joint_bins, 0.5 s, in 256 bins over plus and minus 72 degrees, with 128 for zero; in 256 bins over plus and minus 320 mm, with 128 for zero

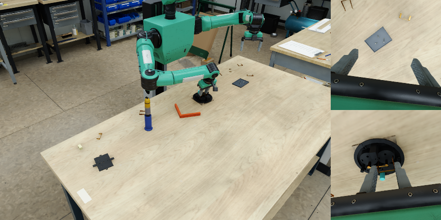R joints 78 38 -83 104 -79 92 78, 500 -126 74, -32 13 -94, -23 -97 -6, 35. L joints 100 61 -82 110 100 -104 6, 526 325 252, -1 0 -100, 70 71 0, 110. Torso joints 531. Base. Camera 1357 -1278 960, -59 56 -59, 69 73 0

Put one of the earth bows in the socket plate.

127 128 128 128 127 128 128 61 128 128 128 128 128 128 128 255 128 128 128 128
